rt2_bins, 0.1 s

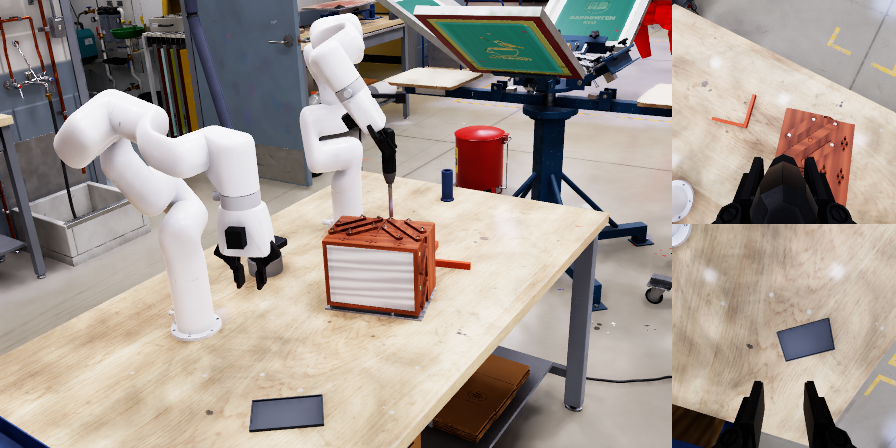R 400 -451 290, 0 0 -100, 92 40 0, 34. L 378 85 402, 44 25 -86, 49 -87 0, 34. Camera 1299 -1315 907, -57 73 -39, 80 59 -7

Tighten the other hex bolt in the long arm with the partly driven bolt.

0 128 128 128 128 128 128 157 128 127 128 128 128 128 255
